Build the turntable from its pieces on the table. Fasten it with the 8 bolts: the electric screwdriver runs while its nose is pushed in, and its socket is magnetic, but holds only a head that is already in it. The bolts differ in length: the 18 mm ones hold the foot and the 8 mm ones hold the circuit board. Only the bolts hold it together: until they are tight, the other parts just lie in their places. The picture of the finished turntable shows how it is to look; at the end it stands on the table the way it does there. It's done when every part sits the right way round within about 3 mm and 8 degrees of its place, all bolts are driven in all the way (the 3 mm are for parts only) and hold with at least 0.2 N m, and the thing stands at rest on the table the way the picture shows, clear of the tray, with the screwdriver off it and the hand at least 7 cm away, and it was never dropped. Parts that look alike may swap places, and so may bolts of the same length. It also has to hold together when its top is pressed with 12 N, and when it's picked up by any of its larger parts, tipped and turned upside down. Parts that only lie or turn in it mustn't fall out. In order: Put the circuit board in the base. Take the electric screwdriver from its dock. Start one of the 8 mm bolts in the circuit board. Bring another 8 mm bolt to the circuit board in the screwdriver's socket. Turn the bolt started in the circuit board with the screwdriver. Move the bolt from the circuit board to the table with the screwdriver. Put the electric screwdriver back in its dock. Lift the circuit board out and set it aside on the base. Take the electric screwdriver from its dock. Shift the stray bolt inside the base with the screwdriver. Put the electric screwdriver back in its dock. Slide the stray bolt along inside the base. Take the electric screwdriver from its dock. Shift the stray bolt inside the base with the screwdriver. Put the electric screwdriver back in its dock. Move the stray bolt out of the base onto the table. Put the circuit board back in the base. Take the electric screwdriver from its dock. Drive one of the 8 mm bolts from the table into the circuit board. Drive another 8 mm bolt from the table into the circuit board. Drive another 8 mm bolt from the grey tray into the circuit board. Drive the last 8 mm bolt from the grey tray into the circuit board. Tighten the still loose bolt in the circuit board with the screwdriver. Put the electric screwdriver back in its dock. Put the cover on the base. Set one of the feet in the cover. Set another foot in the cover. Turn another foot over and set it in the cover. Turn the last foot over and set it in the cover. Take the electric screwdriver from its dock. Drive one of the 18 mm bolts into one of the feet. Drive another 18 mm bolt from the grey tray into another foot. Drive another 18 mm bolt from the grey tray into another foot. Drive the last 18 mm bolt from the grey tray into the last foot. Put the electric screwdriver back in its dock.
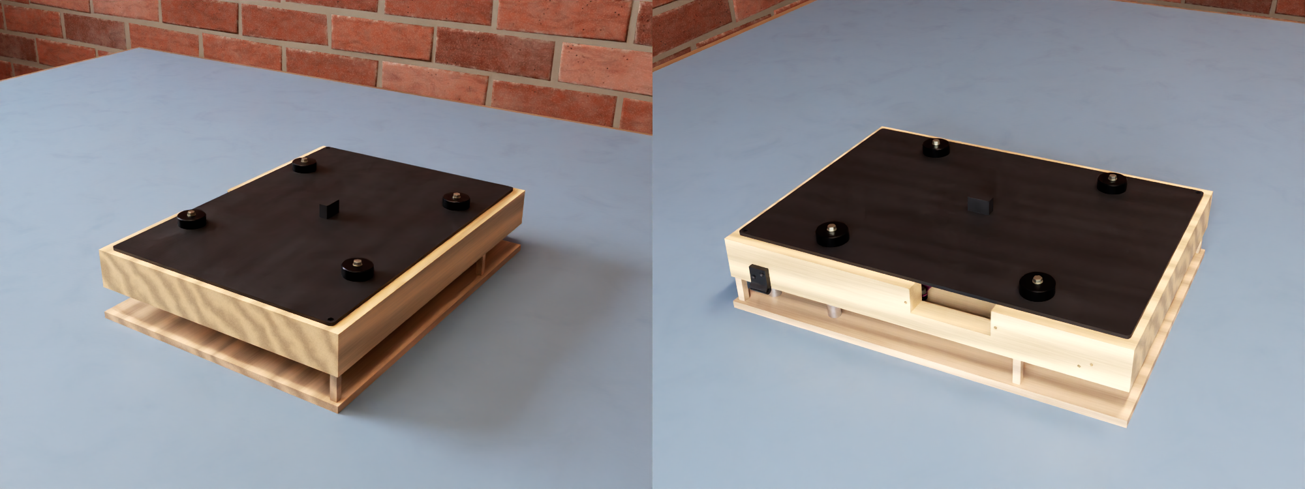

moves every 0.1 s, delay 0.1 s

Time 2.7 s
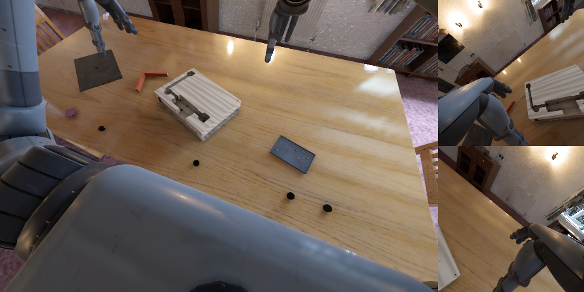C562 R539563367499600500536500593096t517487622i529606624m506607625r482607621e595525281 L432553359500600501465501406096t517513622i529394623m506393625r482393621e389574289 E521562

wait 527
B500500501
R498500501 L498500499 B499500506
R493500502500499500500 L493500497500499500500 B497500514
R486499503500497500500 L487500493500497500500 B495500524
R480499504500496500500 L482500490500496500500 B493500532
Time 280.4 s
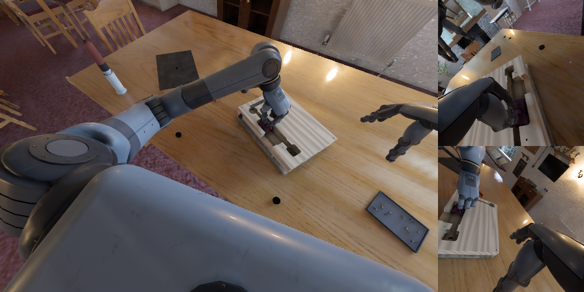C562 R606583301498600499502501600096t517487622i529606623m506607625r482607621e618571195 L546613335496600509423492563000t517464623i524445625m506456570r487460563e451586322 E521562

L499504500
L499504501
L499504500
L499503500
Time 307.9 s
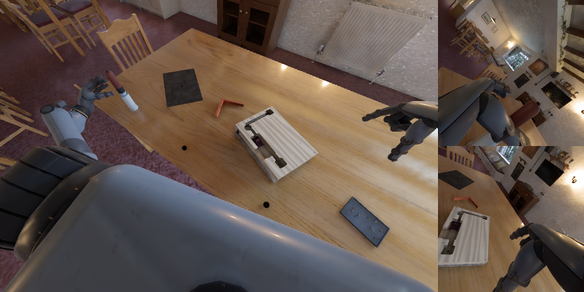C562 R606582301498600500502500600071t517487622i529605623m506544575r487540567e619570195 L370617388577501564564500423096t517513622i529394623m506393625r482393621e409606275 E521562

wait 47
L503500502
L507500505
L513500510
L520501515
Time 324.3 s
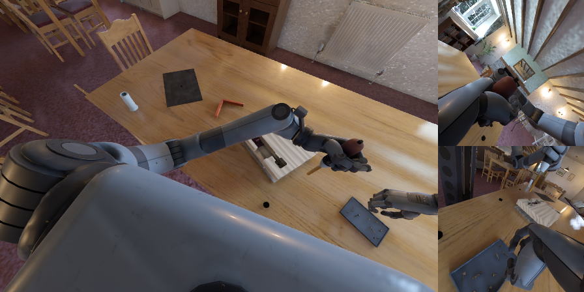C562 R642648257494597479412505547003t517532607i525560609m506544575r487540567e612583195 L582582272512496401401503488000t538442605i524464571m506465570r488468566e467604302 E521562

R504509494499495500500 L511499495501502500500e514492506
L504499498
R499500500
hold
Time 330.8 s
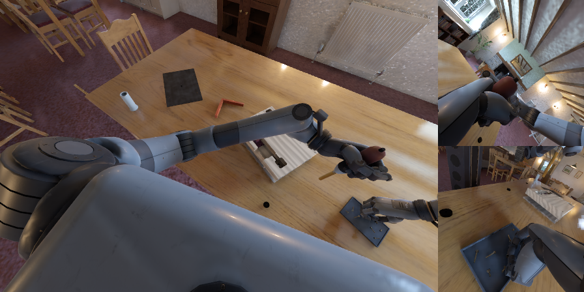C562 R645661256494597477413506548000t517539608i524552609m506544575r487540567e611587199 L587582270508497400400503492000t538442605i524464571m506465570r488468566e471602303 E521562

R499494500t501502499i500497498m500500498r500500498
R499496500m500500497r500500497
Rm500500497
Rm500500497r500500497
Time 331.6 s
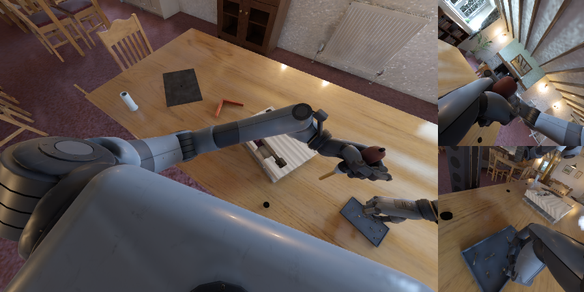C562 R645659256494597477413506548000t517540607i524551609m506544569r487540561e611586198 L587582270508497400400503492000t538442605i524464571m506465570r488468566e471602303 E521562

Rr500501499
hold
Ri500497498
Lm500490487
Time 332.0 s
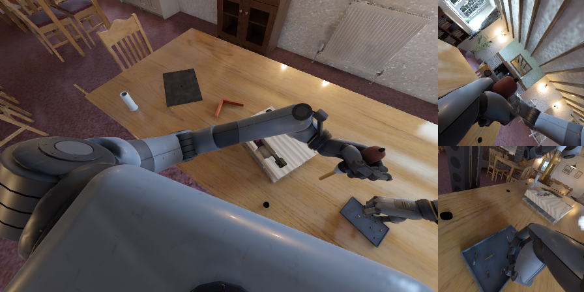C562 R645659256494597477413506548000t517540607i524551609m506544567r487541560e612586198 L587582270508497400400503492000t538442605i524464571m506465570r488468566e471602303 E521562

hold
hold
R500496500
R500492499
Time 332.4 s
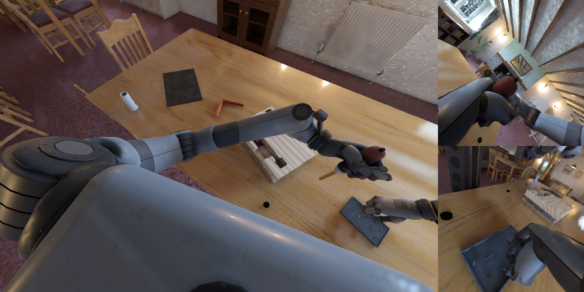C562 R645658256494597477413506548000t517540607i524551609m506544567r487541560e612586198 L587582270508497400400503492000t538442605i524464571m506465570r488468566e471602303 E521562

R497486500499502500500
R494481503496505501500
R491482506492511501500
R486486509487517502500
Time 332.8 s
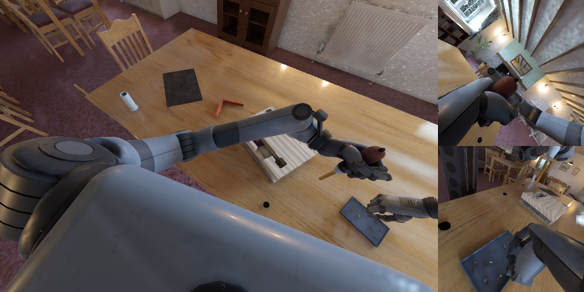C562 R643651257492595471417509555000t517540607i524551609m506544567r487541560e612584196 L587582270508497400400503492000t538442605i524464571m506465570r488468566e471602303 E521562

R482490511484521503500
R481493513483524505500
R481495513483525507500
R482496513483525508500
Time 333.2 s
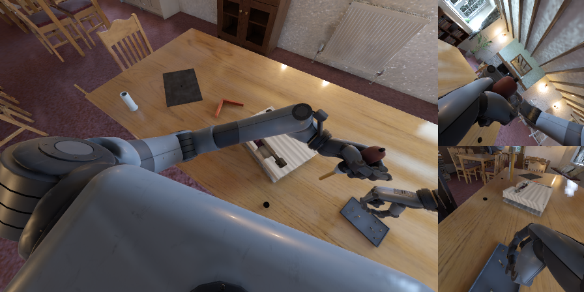C562 R634647261472584454439521577000t517540607i524551609m506544567r487541560e612585198 L587582270508497400400503492000t538442605i524464571m506465570r488468566e471602303 E521562

R483496512484525509500 Lm500489487
R483496511485525511500
R482496510486525513500t500502499
R481496508487525514500
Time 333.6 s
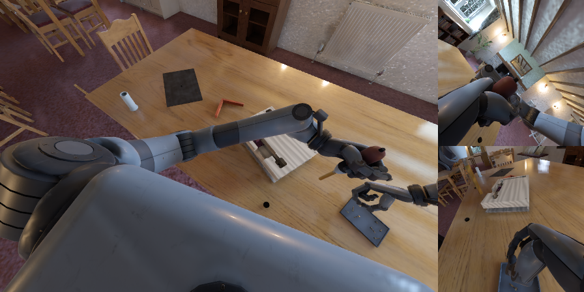C562 R625645266441565452466534588000t517540607i524551609m506544567r487541560e611588199 L587582270508497400400503492000t538442605i524464571m506465570r488468566e471602303 E521562

R481496508489525515500
R481496508491525516500 Li501493485
R481496508492525517500
R480496507493524517500
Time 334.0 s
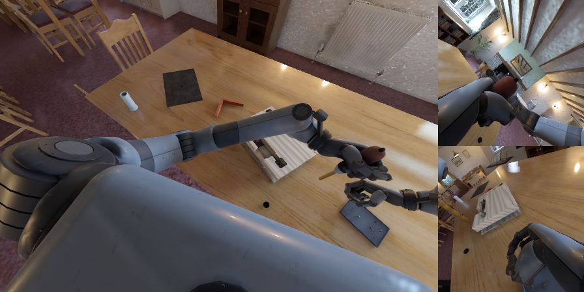C562 R615642271413541472491543590000t517540607i524551609m506544567r487541560e606592195 L587582270508497400400503492000t538442605i524464571m506465570r488468566e471602303 E521562

R479497507495525518500e482508479
R480499508497525519500
R480499507499525519500 L501496499
R479498507500525519500 L503491499
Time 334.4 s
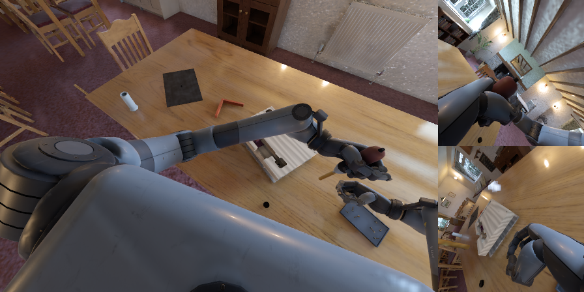C562 R606640276401513506512548587000t517540607i524551609m506544567r487541560e596596185 L587582269508497400400503492000t538442605i524464571m506465570r488468566e471602303 E521562

R477497506502525519500 L505482498
R476497506504525518500 L507473496
R478497505505523517500 L509468495
R479497505506522515500 L510467495
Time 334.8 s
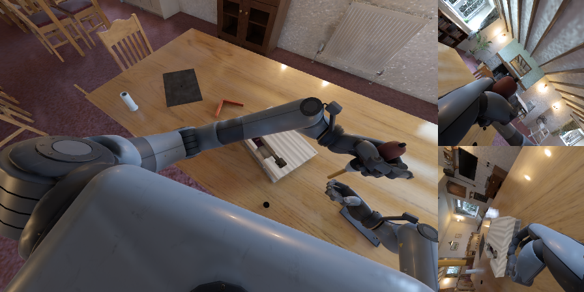C562 R598638280408489538528550582000t517540607i524551609m506544567r487541560e583600177 L590573268508497400400503492000t538442605i524464571m506465570r488468566e474600305 E521562

R483497504506517512500 L508473496502500500500m500489488e510486510
R489498503504511508500 L505483497e505487510
R494499502502506504500 L503491499
hold
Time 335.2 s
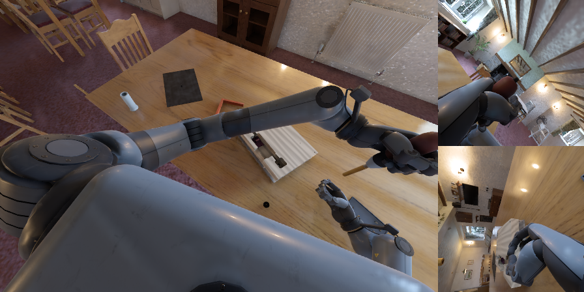C562 R592636282423471557539550578000t517540607i524551609m506544567r487541560e566604172 L593564267508498400400503492000t538442605i524464571m506465571r488468566e479593309 E521562

R499500500
hold
hold
Rt501502499 Lm500490487
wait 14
Li501493484
hold
hold
hold
hold
hold
hold
hold
hold
hold
hold
R500498500499498500500 L499503500
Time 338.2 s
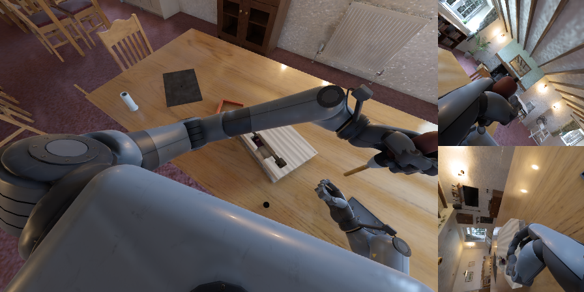C562 R592637282423471557538550578000t517540607i524551609m506544567r487541560e565604172 L593563267508498400400503492000t538442605i524464571m506465570r488468566e479593309 E521562

R501497501499496500500 L499507499
R501495501498492500500 L500514499500500500500
R501492500497489501500i500497498 L501521499
R501490499497485501500 L501525500e497507495
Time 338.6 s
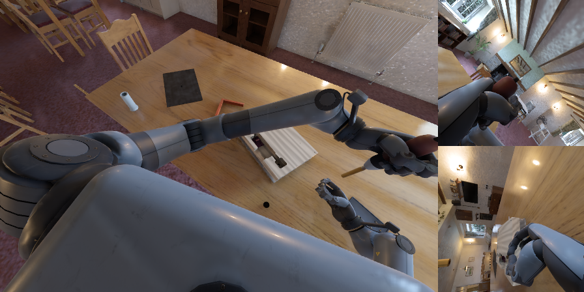C562 R592635282419472552533551579000t517540607i524551609m506544567r487541560e569603173 L593567267508498400400503492000t538442605i524464571m506465570r488468566e478595308 E521562

R502489499496483501500 L500525500
R502489500496484501500 L500520501i501492485
R501490500496486501500 L500514501
R500492500497489500500 L499507500
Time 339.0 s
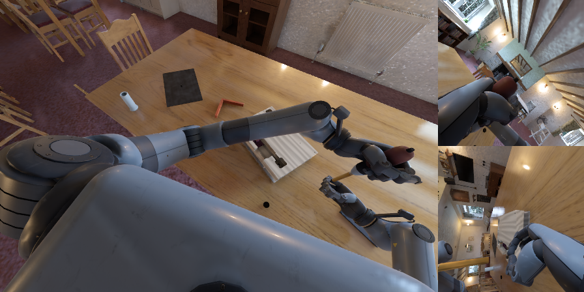C562 R592630281409473531511557581000t517540607i524551609m506544567r487541560e584600177 L594578267508497400400503492000t538442605i524464571m506465570r488468566e477599304 E521562

R500495501499493500500
R499497501500496500500
L500499500
Lm500490486
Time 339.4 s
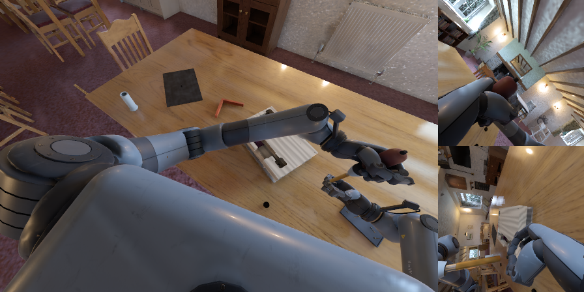C562 R592628281406473523503559581000t517540607i524551609m506544567r487541560e587600179 L594579267508497400400503492000t538442605i524464571m506465570r488468566e477599304 E521562

R500500499t502502500
hold
hold
Rt501502499
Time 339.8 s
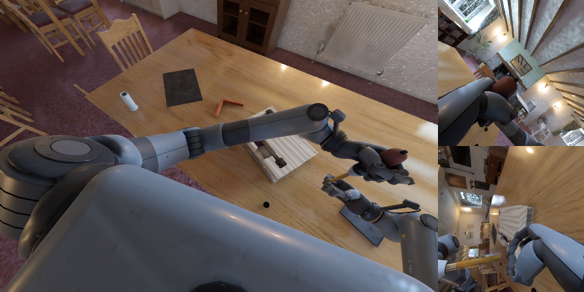C562 R592628281406473523503559581000t517540607i524551609m506544567r487541560e587600179 L594579267508497400400503492000t538442605i524464571m506465570r488468566e477599304 E521562

Lm500490487
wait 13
Lm500489487
hold
hold
hold
hold
hold
hold
Lm500489488
hold
hold
hold
hold
hold
hold
hold
Lm500490487
hold
hold
hold
hold
hold
hold
hold
Rt501503499i500496498
R499497501501499499500
R499495501503498499500
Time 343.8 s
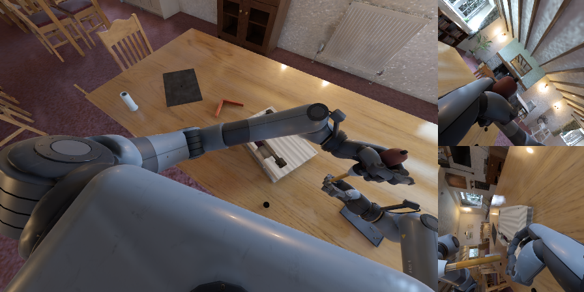C562 R592628281406474522503558581000t517540607i524551609m506544567r487541560e587600180 L594579267508497400400503492000t538442605i524464571m506465570r488468566e477599304 E521562

R500494501503498499500
R500494501
R500495501
R499496501
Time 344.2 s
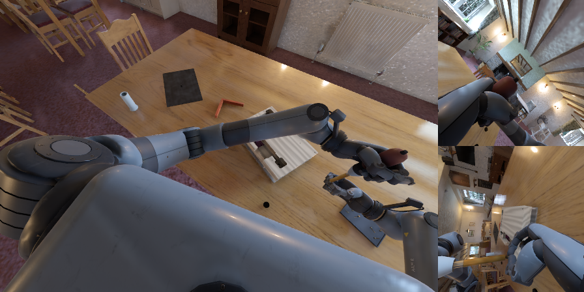C562 R592625282405474520502556583000t517540608i524551609m506544567r487541560e587600180 L594579267508497400400503492000t538442605i524464571m506465570r488468566e477599304 E521562

R499496501
R498497501
hold
R498500500
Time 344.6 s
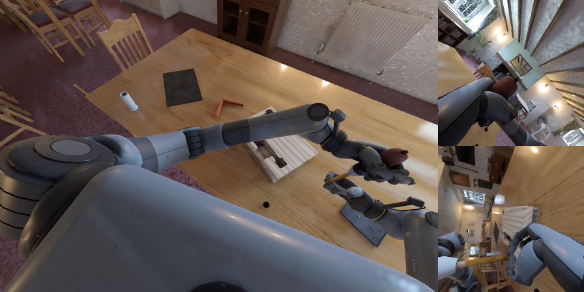C562 R592625282405474520502556583000t517540608i524551609m506544567r487541560e587600180 L594579267508498400400503492000t538442605i524464571m506465570r488468566e477599304 E521562

R497500500
R497499500
R499498500499500495500
R501497500498500490500
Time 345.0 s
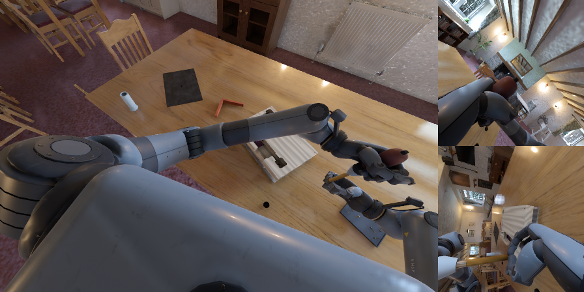C562 R591625282405477520503556582000t517540607i524551609m506544567r487541560e588599179 L594579267508498400400502492000t538442605i524464571m506465570r488469566e477599304 E521562

R502497500498500489500
R502497500498500489500
R502497500498500490500e507489493
R501498500498500492500i500496497
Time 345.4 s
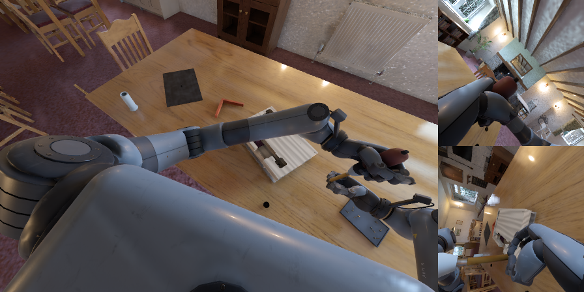C562 R592624282402494520513558580000t517540608i524551609m506544567r487541560e590595176 L594579267508498400400503492000t538442605i524464571m506465570r488468566e477598304 E521562

R501498500499500495500
hold
hold
hold
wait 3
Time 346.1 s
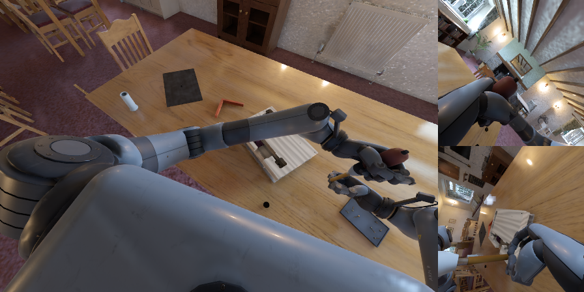C562 R592624282402498520515558580000t517541608i524551609m506544567r487541560e591594175 L594579267508498400400503492000t538442605i524464571m506465570r488468566e477598304 E521562

hold
R500500499
R499500499t501502499i500496498r500500499
R499500499i500497498 Lr499489485
Rt501501499m500500501r500500501
Rm500500502
Rt501500500i500498499r500500503
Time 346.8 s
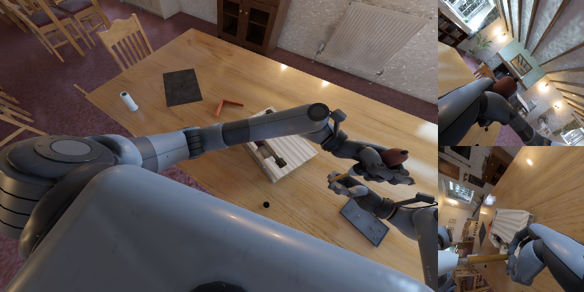C562 R592625282402498520515558580000t517540608i524551609m506544567r487541559e591594175 L594579267508498400400503492000t538442605i524464571m506465570r488468566e477599304 E521562

R499500499m500500502r500499502
R499501499m500500502r500499502
R499502499m500500502
R499503499r500500501
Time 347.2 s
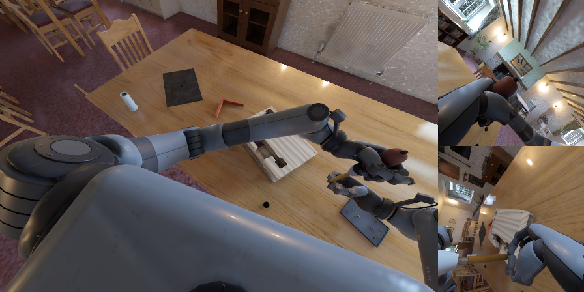C562 R592625282402498520515558580000t517540608i524551609m506544570r487541563e591594175 L594580267508498400400503492000t538442605i524464571m506465570r488469566e477599304 E521562

R500506500t500501500m500500501r500500501
R501509500i500499499m500500501
R501510500m500500501r500500501
R502510500m500500501r500500501
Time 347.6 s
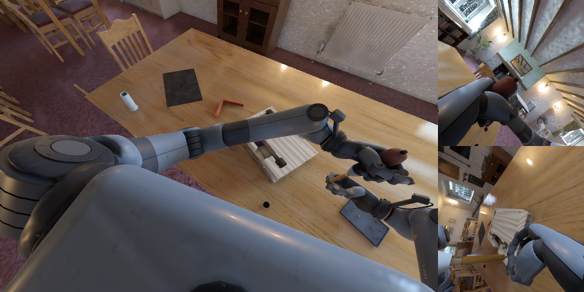C562 R592628282402498520515558580000t517540608i524550609m506544572r487540564e590595176 L594579267508497400400503492000t538442605i524464571m506465570r488469565e477599304 E521562

R505507499 Lr499489486
R506503499 Li501492486
R504501499
hold
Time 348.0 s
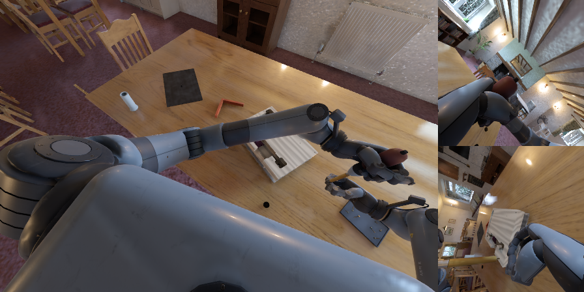C562 R594631281402498520515558580000t517540608i524550609m506544572r487540564e591596178 L594579267508497400400503492000t538442605i524464571m506465570r488468566e477599304 E521562

hold
hold
hold
hold
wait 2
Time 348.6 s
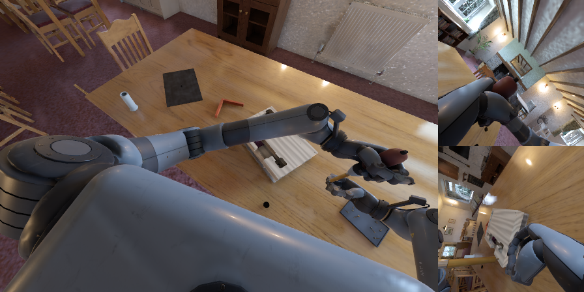C562 R594631281402498520515558580000t517540608i524550609m506544573r487540564e591596178 L594579267508497400400503492000t538442605i524464571m506465570r488468566e477599304 E521562

hold
Li501492485
hold
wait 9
L497499503
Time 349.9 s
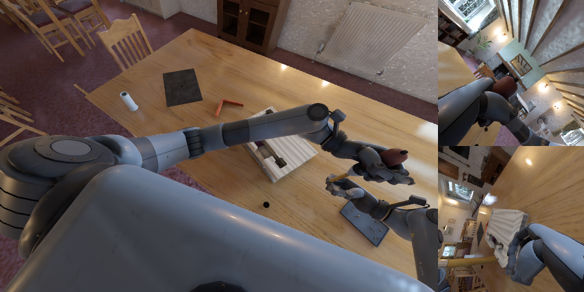C562 R594631281402498520515558580000t517540608i524550609m506544573r487540564e591596178 L594579267508497400400503492000t538442605i524464571m506465570r488468566e477599304 E521562

L493500507
R499500500 L484503515
L476505523
L470505529500500500500
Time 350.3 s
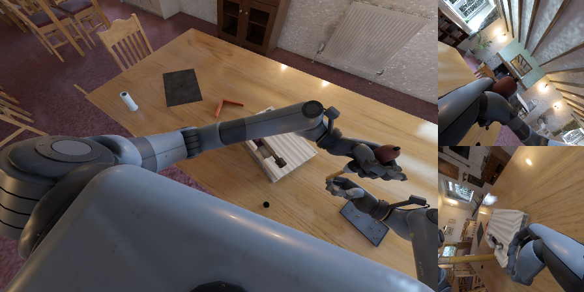C562 R594631281402498520515558580000t517540608i524550609m506544573r487540564e591596178 L589581272508497400400503491000t538442605i524464571m506465570r488468566e471600305 E521562

L466504531
L465503532e471500508
L467504532
L468505534501501501500
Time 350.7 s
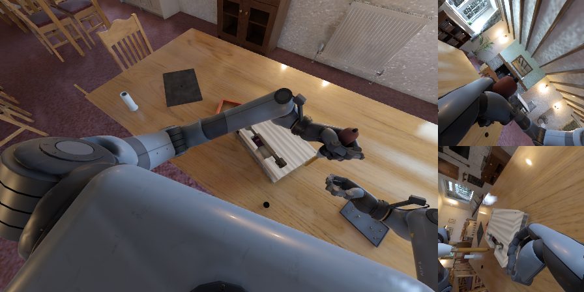C562 R594631281402498520515558580000t517540608i524550609m506544573r487540564e591596177 L574583285509497400400503491000t538442605i524464571m506465570r488468565e459601308 E521562

L468505534
L467505534
L466506532
L466507531
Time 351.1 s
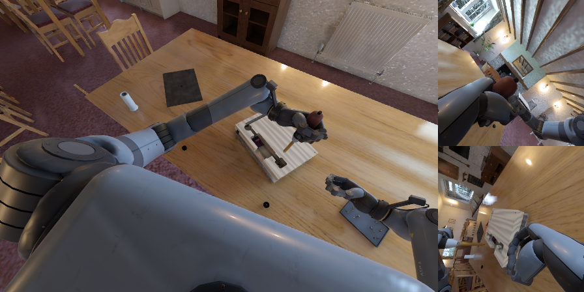C562 R594631281402498520515558580000t517540608i524550609m506544573r487540564e591596177 L560585300509497400400501491000t538442605i524464571m506465570r488468565e449601309 E521562

L468507529500500500500m500490487
L475510522
L483515515
L491518508
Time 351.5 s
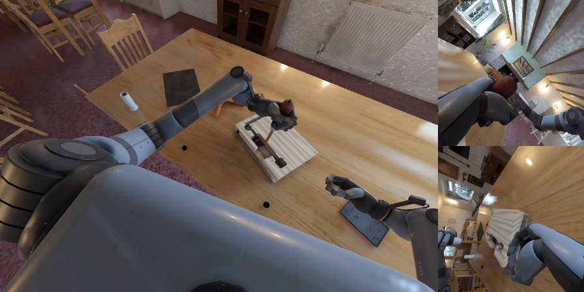C562 R594631281402498520515558580000t517540608i524550609m506544573r487540564e591596177 L548590311510497401400501490000t538442605i524464571m506465570r488468565e443601308 E521562

L498519503e502500500
L500515501
L499510500
L499505499
